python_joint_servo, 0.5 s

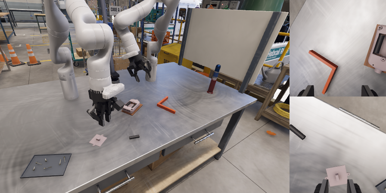R joints 8 37 0 80 0 62 19, 589 -259 166, 0 0 -100, 44 -90 0, 26. L joints 22 39 -59 97 54 84 129, 389 40 210, 31 29 -91, -64 -65 -42, 63. Camera 1053 -380 554, -71 47 -52, 52 85 6
right.servo_j([0.131, 0.653, 0.003, 1.402, -0.002, 1.087, 0.328])
right.gripper.move(0.026)
left.servo_j([0.383, 0.678, -1.028, 1.687, 0.940, 1.458, 2.256])
left.gripper.move(0.063)

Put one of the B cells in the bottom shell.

right.servo_j([0.176, 0.702, -0.090, 1.351, 0.067, 1.092, 0.543])
right.gripper.move(0.025)
left.servo_j([0.030, 0.503, -1.071, 1.689, 0.726, 1.478, 2.329])
